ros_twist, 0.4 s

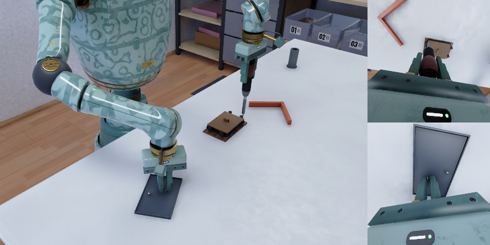R 523 -298 775, 0 0 -100, -62 -79 0, 10. L 501 114 949, -1 0 -100, 0 -100 0, 34. Base. Camera 1022 -780 1446, -55 62 -55, 75 67 0

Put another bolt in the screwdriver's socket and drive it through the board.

right_twist: {linear: {x: -0.002, y: 0.000, z: 0.002}, angular: {x: 0.00, y: 0.00, z: 0.00}}
right_gripper: {position: 0.007}
left_twist: {linear: {x: 0.000, y: 0.000, z: 0.000}, angular: {x: 0.00, y: 0.00, z: 0.00}}
left_gripper: {position: 0.025}
cmd_vel: {linear: {x: 0.000, y: 0.000}, angular: {z: 0.000}}
